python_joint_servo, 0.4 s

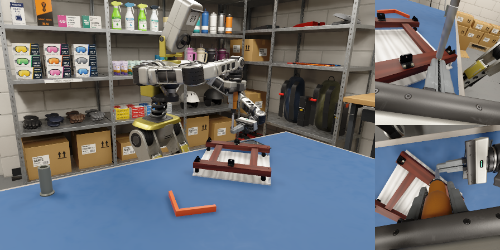R joints 93 3 -82 88 -87 98 -80, 392 63 235, 0 1 -100, 26 97 0, 35. L joints 45 45 -67 84 142 -67 80, 392 76 100, -26 -94 -22, -96 26 0, 2. Torso joints 387. Base. Camera 1036 -1170 507, -58 77 -26, 80 60 1
right.servo_j([1.631, 0.060, -1.432, 1.531, -1.512, 1.713, -1.400])
right.gripper.move(0.035)
left.servo_j([0.778, 0.787, -1.173, 1.460, 2.487, -1.173, 1.392])
left.gripper.move(0.002)
torso.move(0.387)
base.move(0.000, 0.000, 0.000)

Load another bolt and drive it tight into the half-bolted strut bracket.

right.servo_j([1.625, 0.060, -1.438, 1.534, -1.517, 1.708, -1.398])
right.gripper.move(0.000)
left.servo_j([0.779, 0.787, -1.171, 1.461, 2.491, -1.174, 1.391])
left.gripper.move(0.000)
